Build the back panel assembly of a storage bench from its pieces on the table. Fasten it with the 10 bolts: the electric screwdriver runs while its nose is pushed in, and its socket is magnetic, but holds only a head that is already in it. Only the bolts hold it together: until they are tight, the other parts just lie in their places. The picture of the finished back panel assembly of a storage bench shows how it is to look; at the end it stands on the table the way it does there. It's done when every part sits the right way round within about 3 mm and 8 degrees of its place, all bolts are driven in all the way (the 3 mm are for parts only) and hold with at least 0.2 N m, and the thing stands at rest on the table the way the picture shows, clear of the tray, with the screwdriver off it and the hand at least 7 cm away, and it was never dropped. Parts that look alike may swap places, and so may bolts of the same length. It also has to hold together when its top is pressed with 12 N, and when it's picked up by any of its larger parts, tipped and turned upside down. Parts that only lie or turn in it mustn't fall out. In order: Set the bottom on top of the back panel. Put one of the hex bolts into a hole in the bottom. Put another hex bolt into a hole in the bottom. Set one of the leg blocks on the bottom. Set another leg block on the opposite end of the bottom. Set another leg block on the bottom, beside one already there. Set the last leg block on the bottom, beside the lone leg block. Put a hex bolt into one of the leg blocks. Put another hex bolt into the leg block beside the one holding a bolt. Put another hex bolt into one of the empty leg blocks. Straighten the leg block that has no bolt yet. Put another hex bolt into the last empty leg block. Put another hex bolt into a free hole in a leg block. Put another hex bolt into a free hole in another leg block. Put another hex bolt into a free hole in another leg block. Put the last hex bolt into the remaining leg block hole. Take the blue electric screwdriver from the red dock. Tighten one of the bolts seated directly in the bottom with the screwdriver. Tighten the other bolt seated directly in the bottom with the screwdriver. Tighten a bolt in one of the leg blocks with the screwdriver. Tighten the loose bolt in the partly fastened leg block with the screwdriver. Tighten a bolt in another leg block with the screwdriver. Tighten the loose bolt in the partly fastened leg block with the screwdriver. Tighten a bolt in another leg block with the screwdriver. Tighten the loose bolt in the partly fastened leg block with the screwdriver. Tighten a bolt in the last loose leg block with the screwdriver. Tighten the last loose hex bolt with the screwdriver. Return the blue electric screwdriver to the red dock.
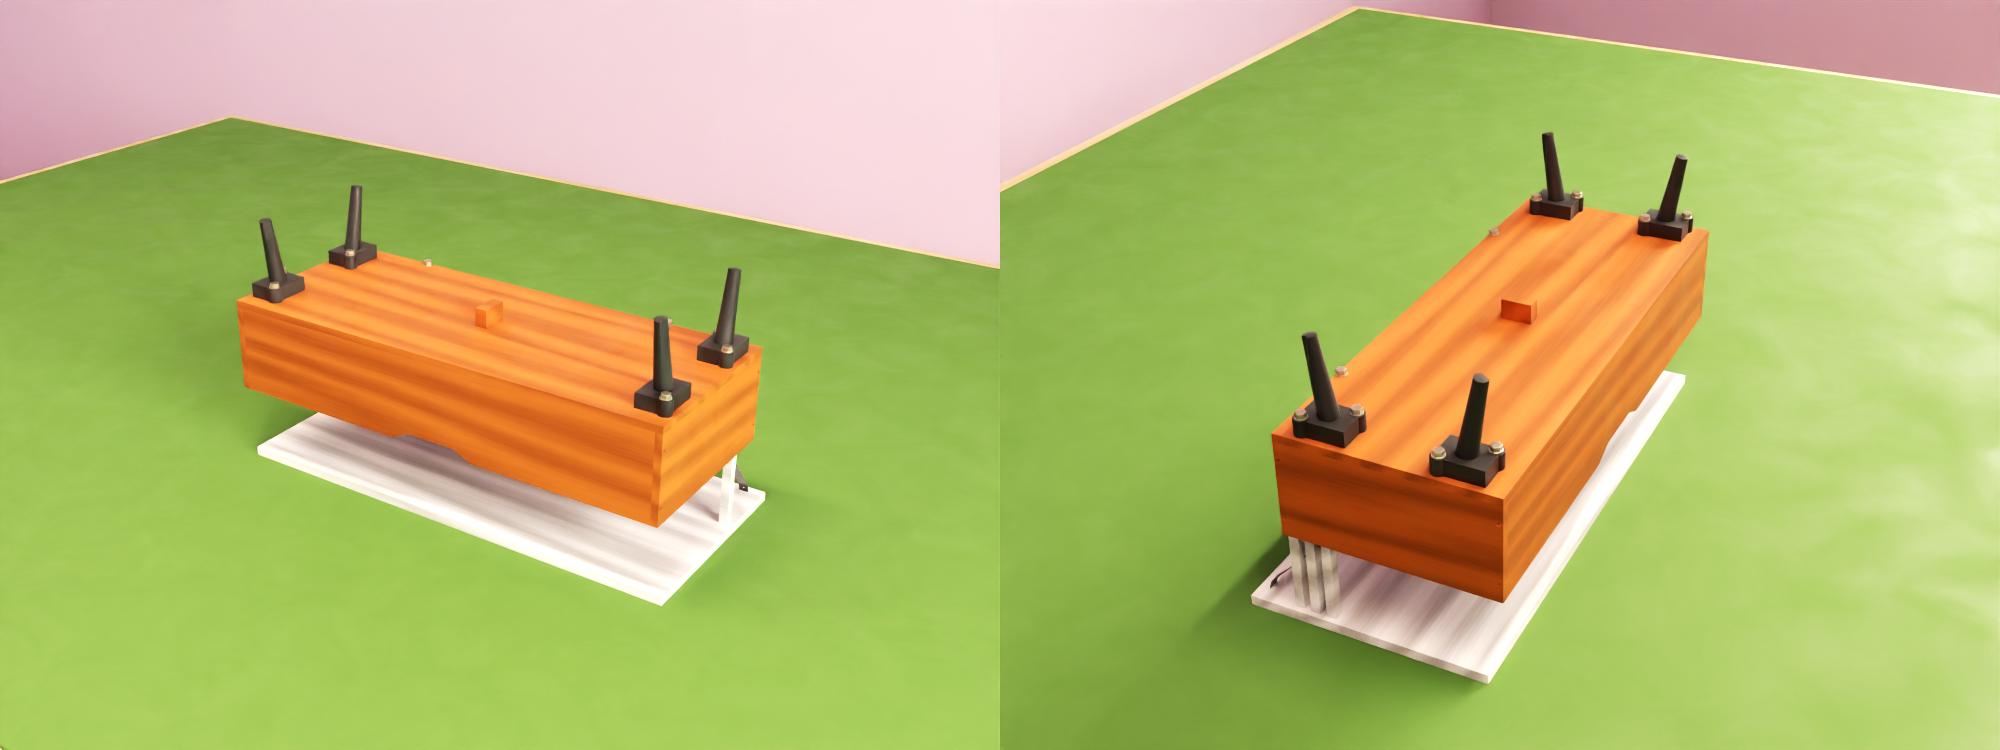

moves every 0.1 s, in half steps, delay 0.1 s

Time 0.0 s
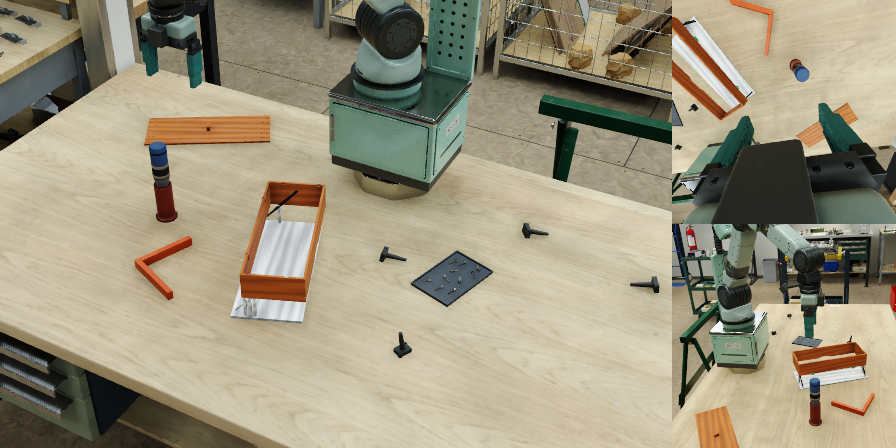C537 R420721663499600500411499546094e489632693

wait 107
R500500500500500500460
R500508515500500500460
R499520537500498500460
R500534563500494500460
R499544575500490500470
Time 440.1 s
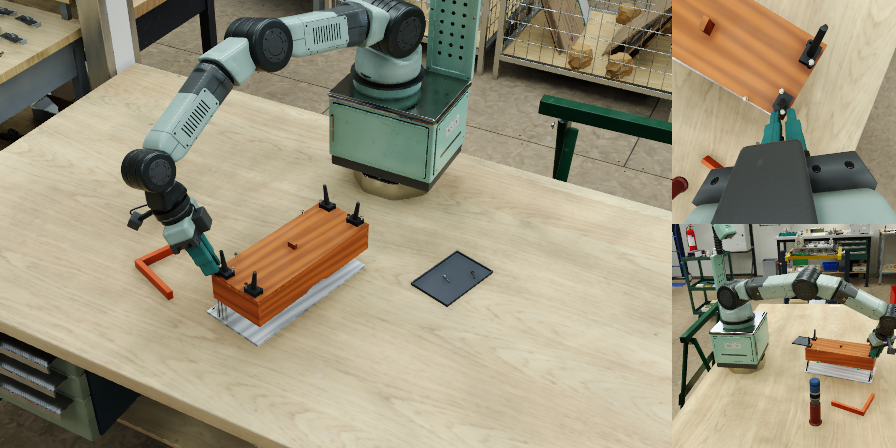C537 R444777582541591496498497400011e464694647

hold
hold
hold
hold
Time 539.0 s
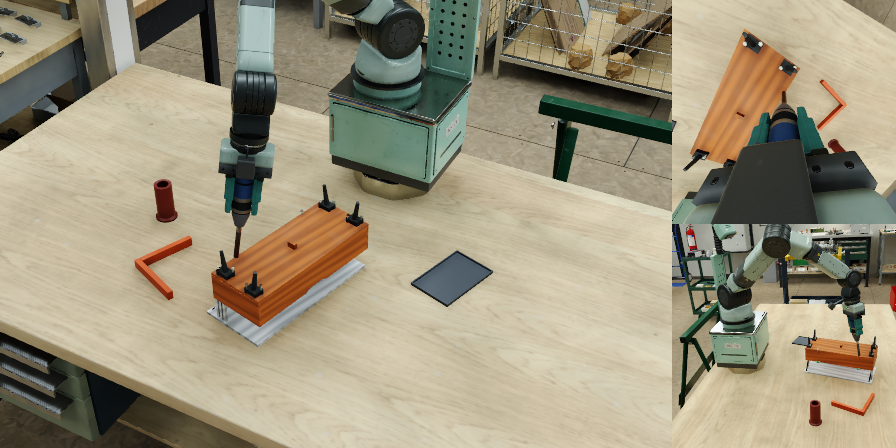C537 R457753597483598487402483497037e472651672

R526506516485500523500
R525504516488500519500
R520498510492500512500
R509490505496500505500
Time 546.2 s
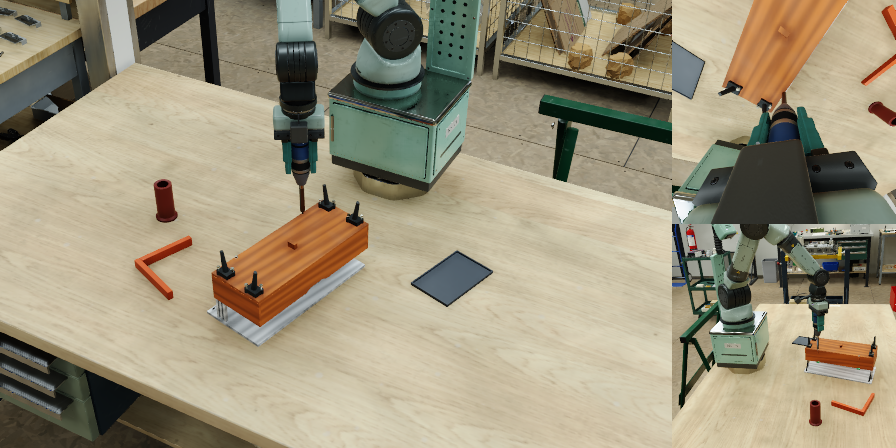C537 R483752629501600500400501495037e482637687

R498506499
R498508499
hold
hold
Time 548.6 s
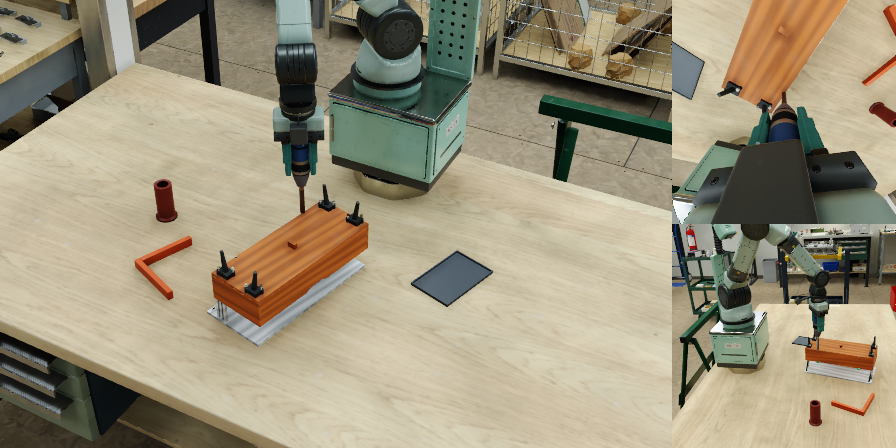C537 R483753629501600500400501496037e482637687

hold
hold
hold
hold
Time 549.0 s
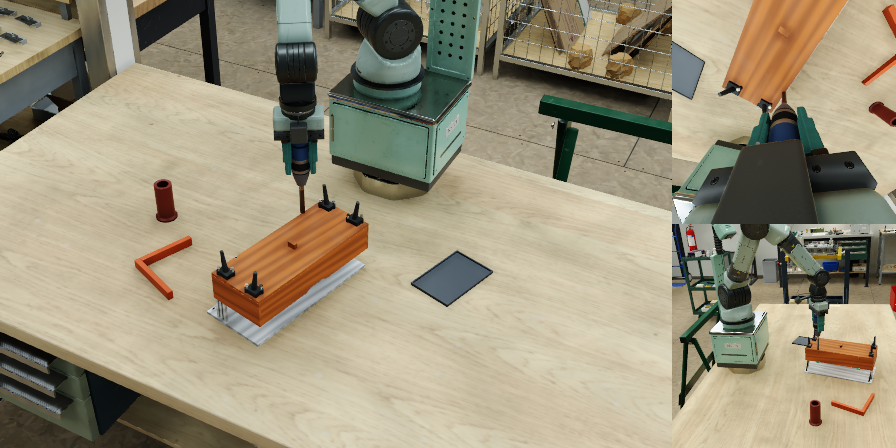C537 R483753629501600500400501495037e482637687

hold
hold
R500504500
hold
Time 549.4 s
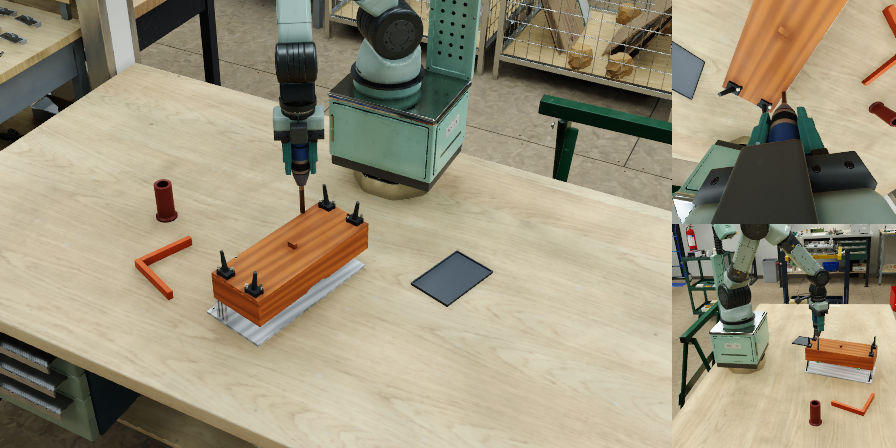C537 R483753629501600500400501495037e482637687

hold
R500504500
hold
R500506500
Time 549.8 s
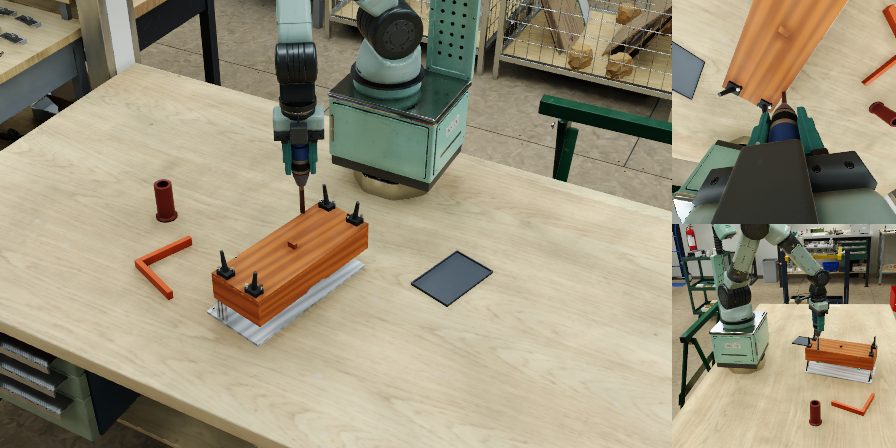C537 R483753629501600500400501495037e482637687

hold
hold
R500506500
hold
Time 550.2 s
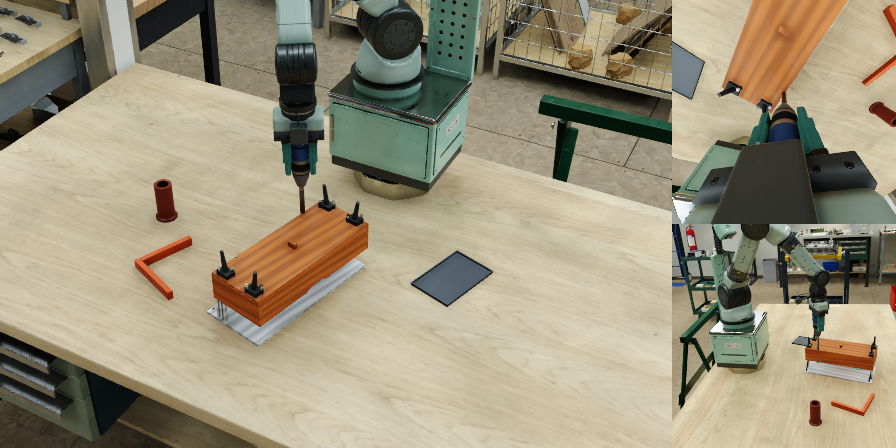C537 R483753629501600500400501495037e482637687

hold
R500506500
hold
hold
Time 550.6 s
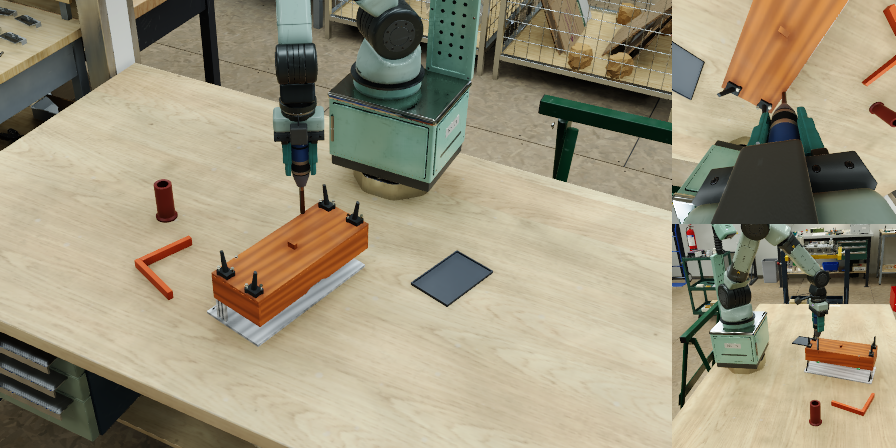C537 R483753629501600500400501495037e482637687

hold
R500506500
hold
hold
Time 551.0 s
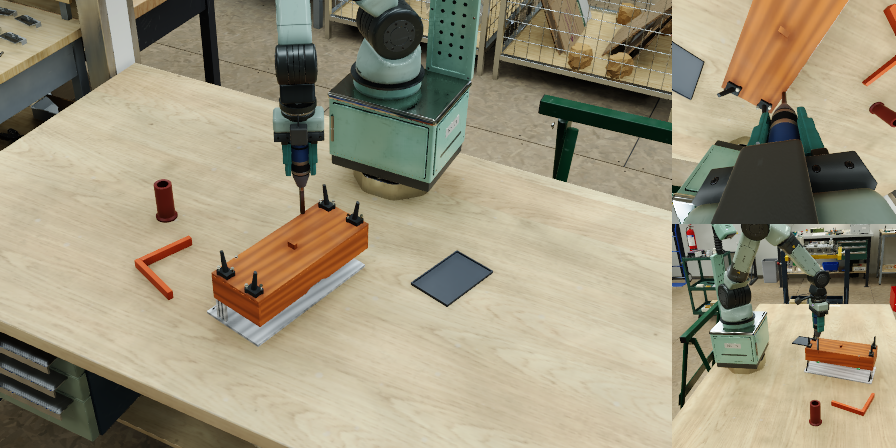C537 R483754629501600500400501495037e482637686

R500506500
hold
R500506500
R500506500
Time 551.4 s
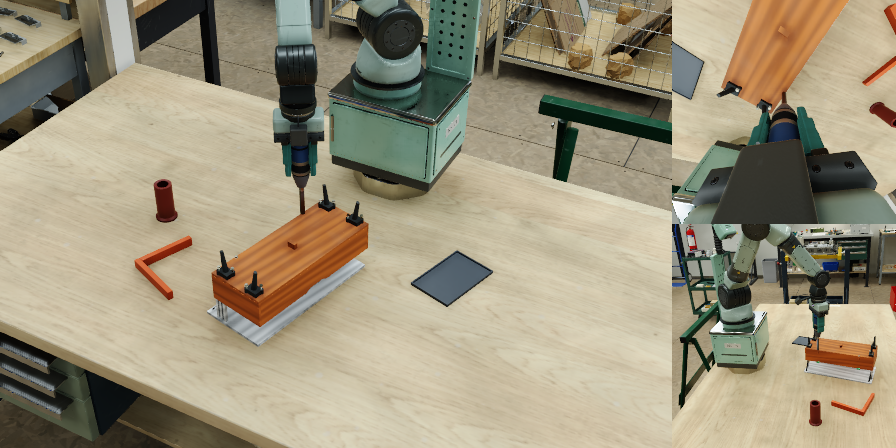C537 R483754629501600500400501495037e482637686

hold
R500506500
hold
hold
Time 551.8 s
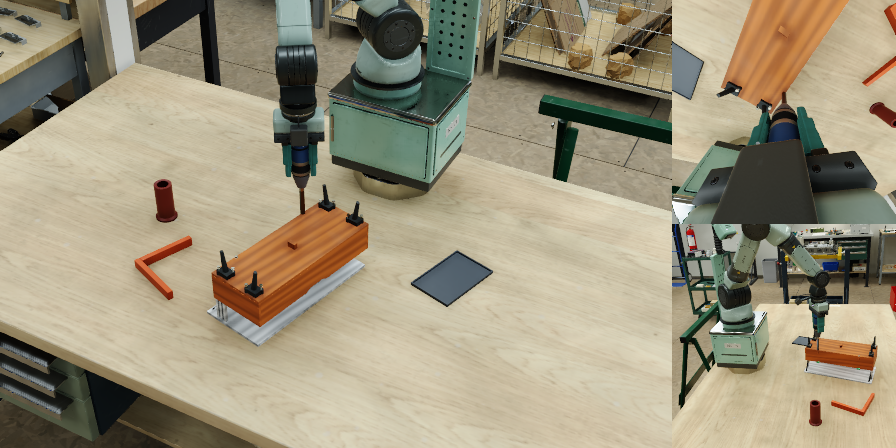C537 R483754629501600500400501495037e482637686

R500508500
hold
hold
hold
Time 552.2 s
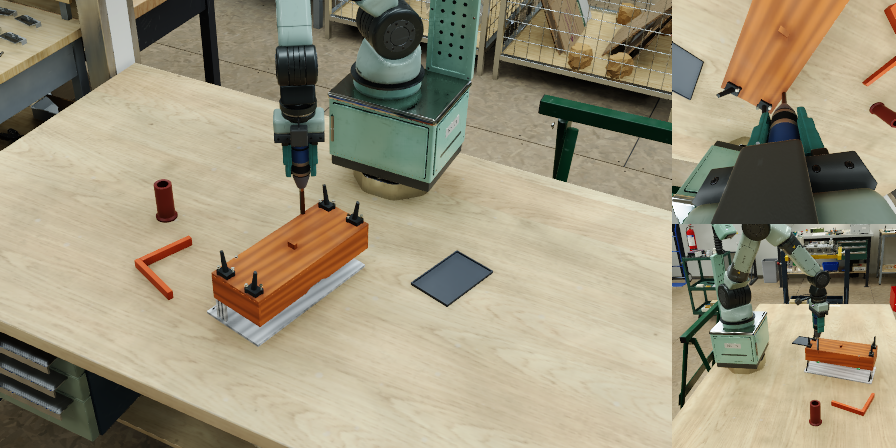C537 R483754629501600501400501495037e482637686

hold
R499508502
hold
hold
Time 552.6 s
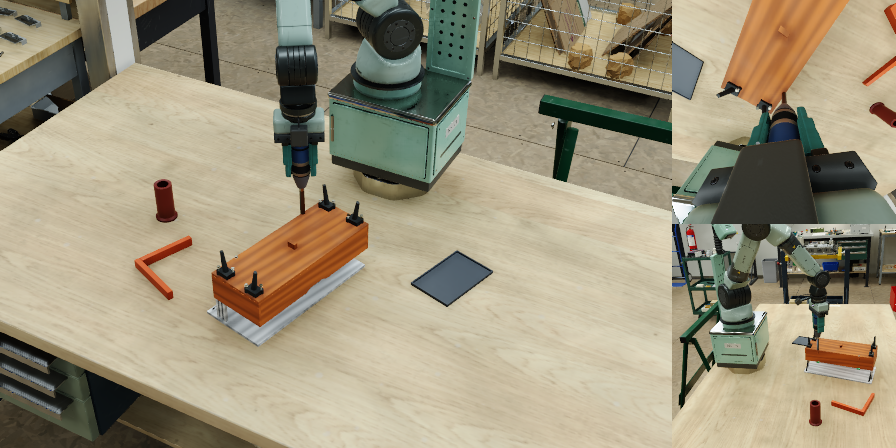C537 R483754629501600500400501495037e482637686

R500508500
hold
hold
hold
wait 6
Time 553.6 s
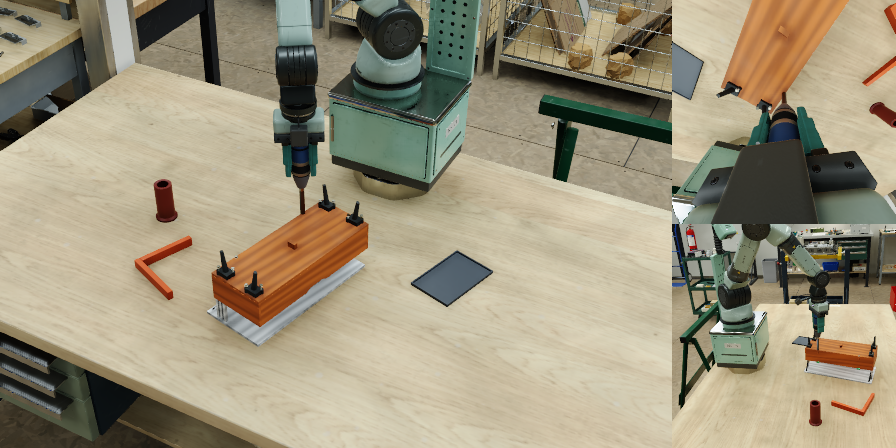C537 R483754629501600500400501495037e482637686

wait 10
R502506501
R504500499502500501500
R509496497502500507500
R518498497502500515500
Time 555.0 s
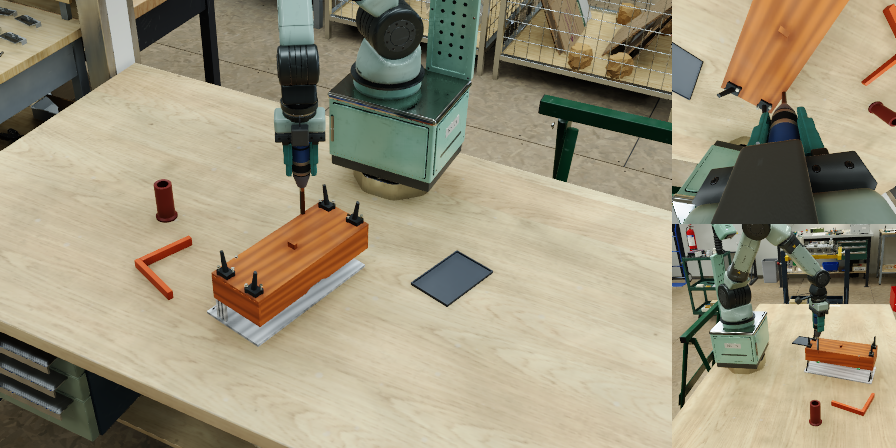C537 R484753629500600501400500495037e483637686

R526502495504500522500
R531504495507500527500
R533506495506500529500
R535508496505500531500
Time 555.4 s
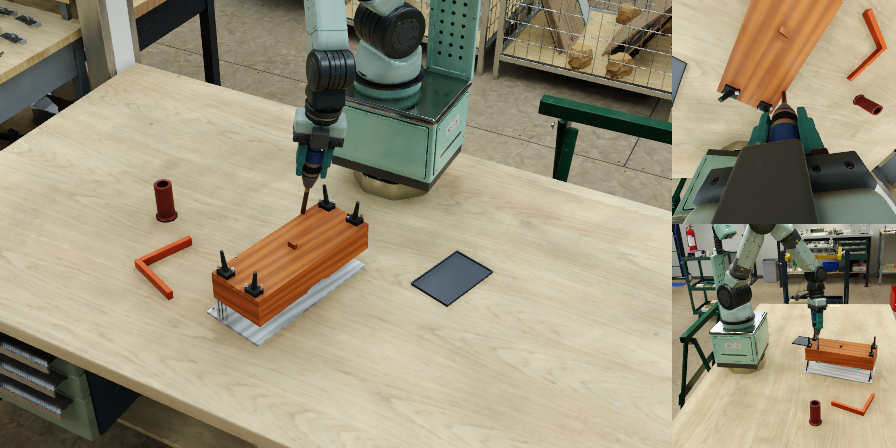C537 R489753628480598505402480495037e493634679

R533510495506500529500
R531510495507500525500
R525504495504500516500
R515496498502500507500
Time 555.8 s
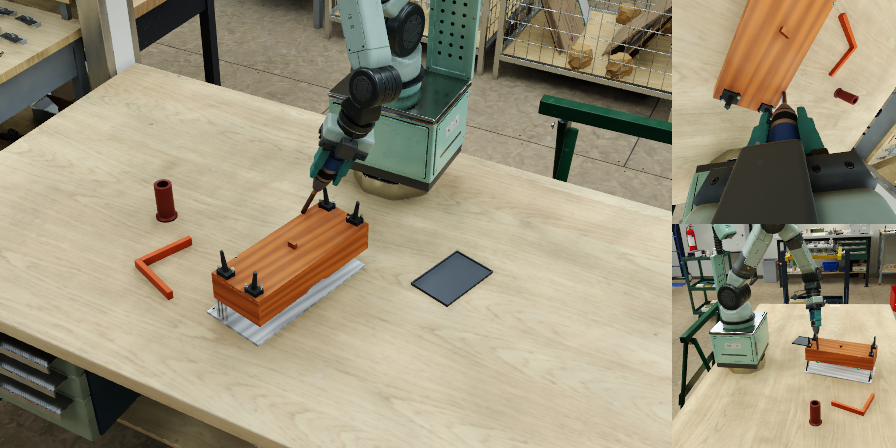C537 R495755627457590509410458493037e503636667

R504486499
R502476499
R500480500
R500490500
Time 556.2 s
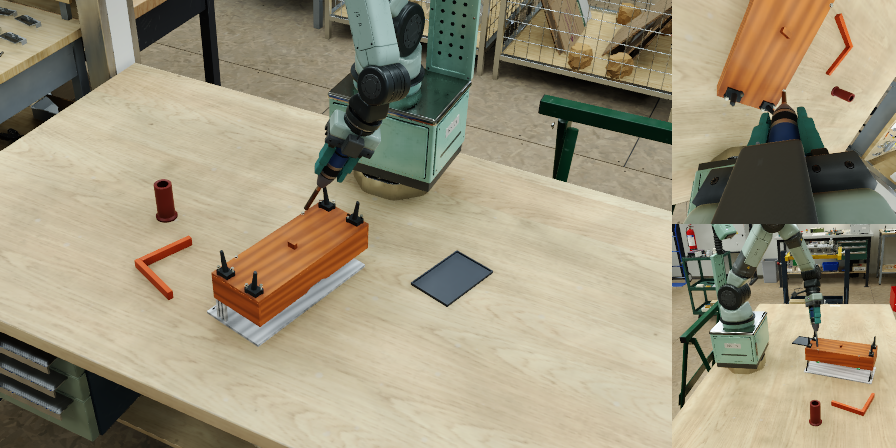C537 R496752626457590509410457494037e505635667

hold
hold
hold
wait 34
R498492499501500498500
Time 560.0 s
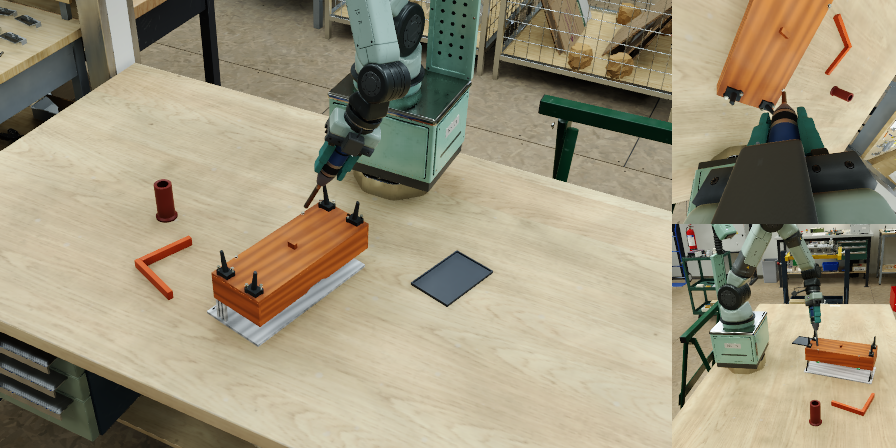C537 R496752626457590510410457493037e505635668

R496480501498500491500
R493470502496500484500
R486468506495502475500
R482472511495502469500
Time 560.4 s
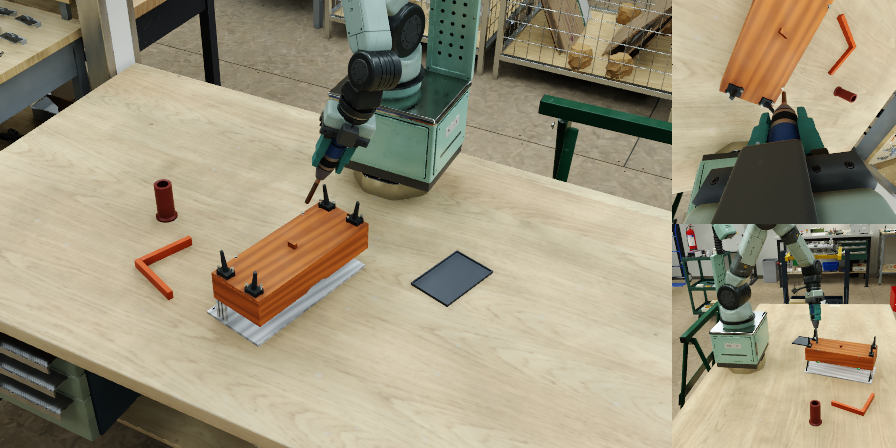C537 R495747627464593508407465494037e505632673

R483474514493502467500e477484562
R487474517493500467500
R487476521495500467500
R491480522497500470500
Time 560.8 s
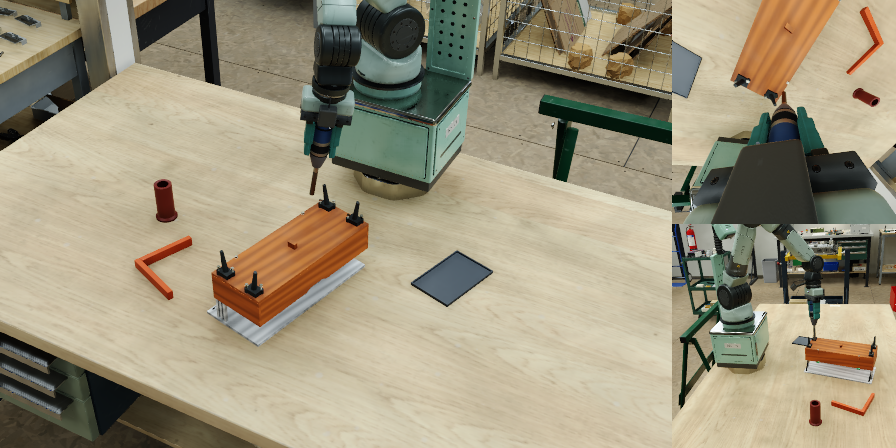C537 R492742630488599504401488496037e501629686

R496486520496498478500
R497490516496498484500
hold
hold
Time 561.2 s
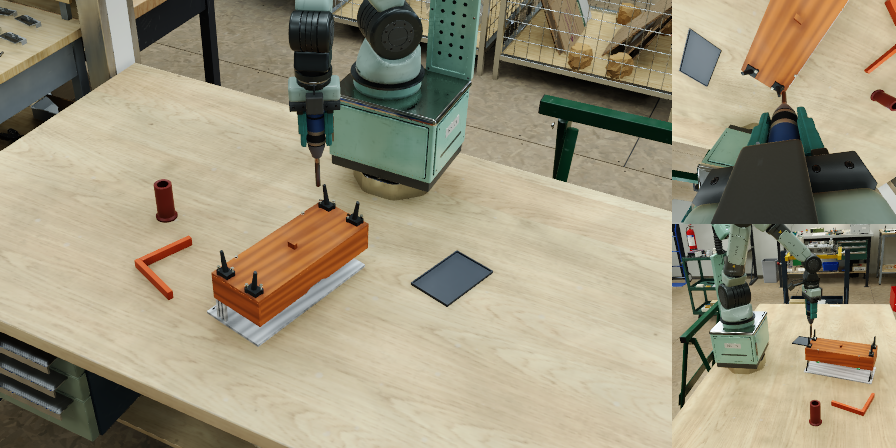C537 R491740634503600501400503495037e499627694

hold
hold
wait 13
R502502501
R502508501
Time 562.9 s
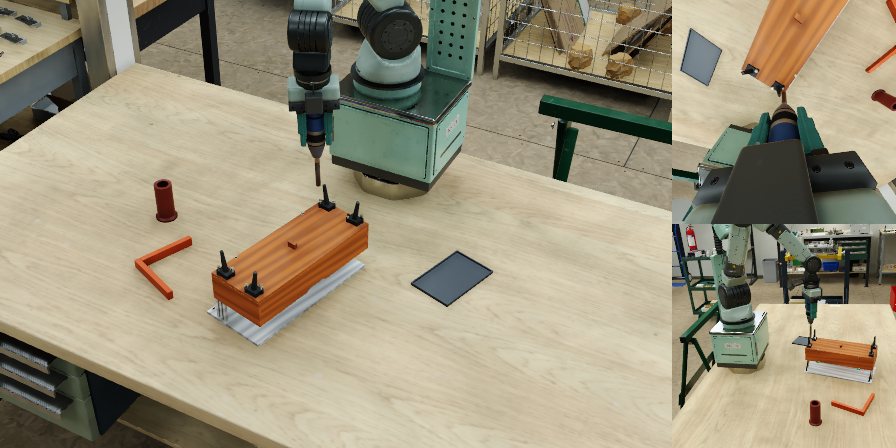C537 R491740634503600501400503495037e499628694

R500510500
R500508500
R502508501
R502508501
